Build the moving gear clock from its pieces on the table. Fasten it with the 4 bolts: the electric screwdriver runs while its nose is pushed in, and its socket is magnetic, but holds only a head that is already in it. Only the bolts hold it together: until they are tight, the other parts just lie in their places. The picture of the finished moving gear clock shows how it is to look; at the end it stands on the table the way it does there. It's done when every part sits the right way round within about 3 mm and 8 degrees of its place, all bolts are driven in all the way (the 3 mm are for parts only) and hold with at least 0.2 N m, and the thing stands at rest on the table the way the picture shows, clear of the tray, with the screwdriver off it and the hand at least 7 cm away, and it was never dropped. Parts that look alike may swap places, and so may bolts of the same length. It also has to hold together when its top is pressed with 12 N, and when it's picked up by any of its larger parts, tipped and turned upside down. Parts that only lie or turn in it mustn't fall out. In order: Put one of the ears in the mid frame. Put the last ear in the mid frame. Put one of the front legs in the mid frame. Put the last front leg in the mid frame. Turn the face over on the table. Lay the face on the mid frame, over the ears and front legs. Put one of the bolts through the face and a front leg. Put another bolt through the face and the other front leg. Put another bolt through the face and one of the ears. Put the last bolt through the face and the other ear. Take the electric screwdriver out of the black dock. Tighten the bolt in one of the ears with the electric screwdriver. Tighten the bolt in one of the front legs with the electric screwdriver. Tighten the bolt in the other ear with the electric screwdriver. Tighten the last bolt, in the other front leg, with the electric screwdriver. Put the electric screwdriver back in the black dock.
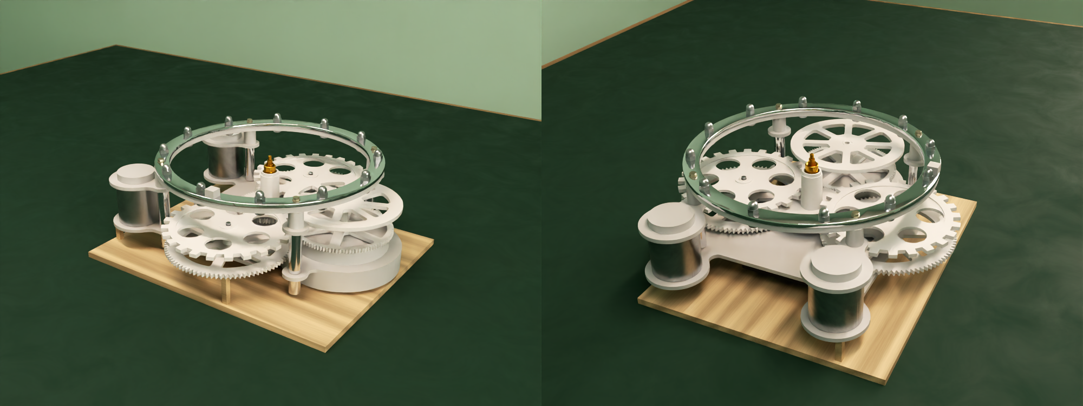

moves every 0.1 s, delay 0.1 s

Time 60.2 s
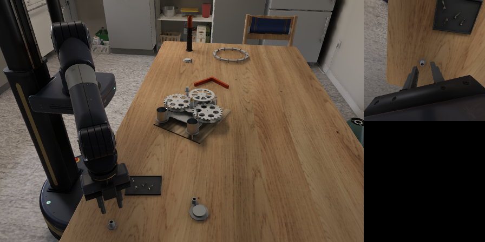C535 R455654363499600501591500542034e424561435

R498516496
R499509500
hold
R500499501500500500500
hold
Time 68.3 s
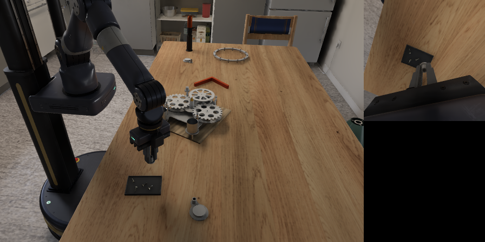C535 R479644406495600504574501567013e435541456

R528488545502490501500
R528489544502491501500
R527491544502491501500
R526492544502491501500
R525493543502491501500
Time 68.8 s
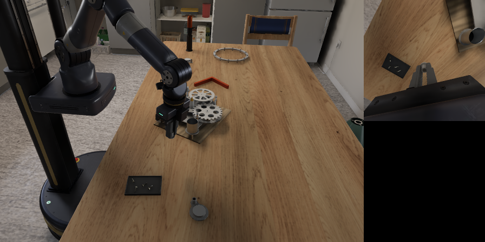C535 R494638430491599506561500579013e442535469

R525493541501491502500
R525494542501491502500
R525494543501491501500
R525494543502491501500
R526494544501491501500
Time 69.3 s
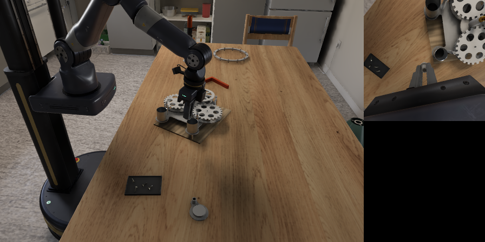C535 R508635454487599506546501589013e449535481

R525497543501491502500
R525498543501491502500
R525499543501491501500
R525498543501491501500
R526498543501491501500
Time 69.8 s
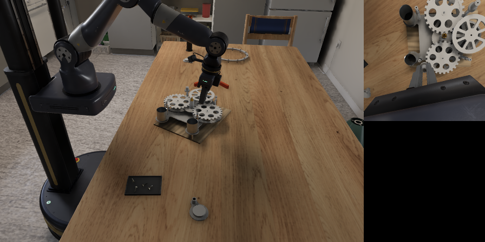C535 R522634478483598505530501595013e457539493

R526497544501491501500
R526497544501491502500
R525499541500491502500
R519506532500493501500
R511512522501496500500
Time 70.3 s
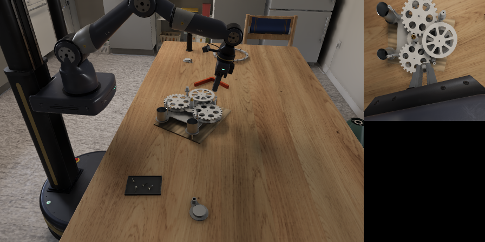C535 R536633501479598502513501599013e467549505

R505517512501498500500
R502516504
R500509500
R499502500
hold
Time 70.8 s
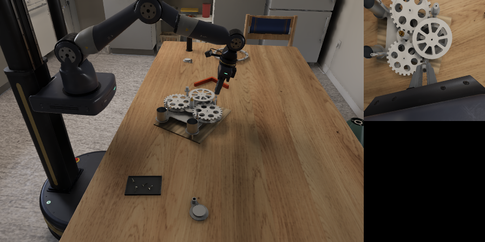C535 R539640506478598502511500599013e471555508

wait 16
R499501499
R499504499
R500505499
R501504500
R500503500
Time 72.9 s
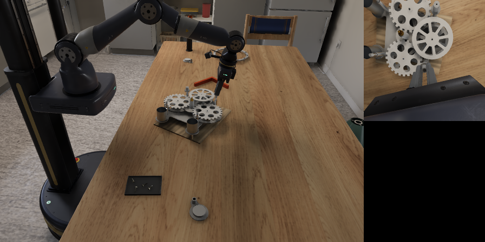C535 R539642506478598502511500599013e471556508

R499502500
R499502500
hold
R498500500
R497500499
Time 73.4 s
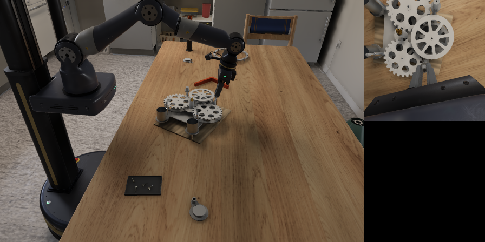C535 R539644506478598502511500599013e472557508

hold
R498499500
R497499500499500500500
R497500500499500499500
R497500500500500498500
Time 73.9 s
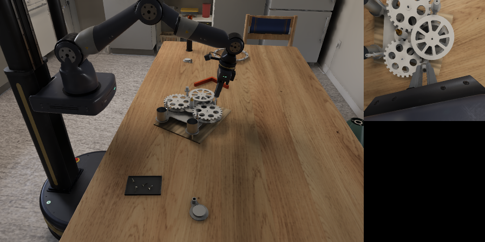C535 R539644506479598501511501599013e471556508

R496500500500500496500
R496500500499500494500
R497500500499500492500
R497500500499500492500
R498500500499500491500
